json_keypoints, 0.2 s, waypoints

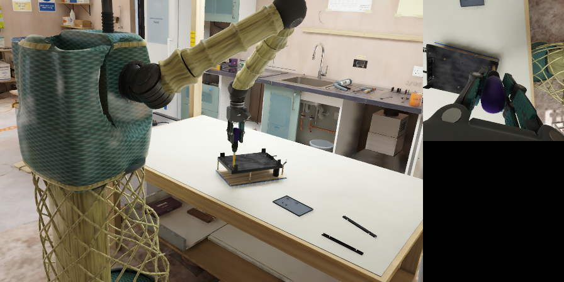R 530 -262 236, 2 0 -100, -85 52 -2, 32. Base. Camera -808 -1196 800, 73 59 -34, 64 -77 4
{"arm": {"points": [528.4, -261.7, 355.5, 552.7, -275.7, 236.0, 508.2, -248.4, 235.1]}, "base": [0.0, 0.0, 0.000]}

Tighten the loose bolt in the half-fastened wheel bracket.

{"arm": {"points": [530.7, -261.8, 364.3, 541.0, -267.1, 244.4, 522.9, -258.2, 244.2]}}
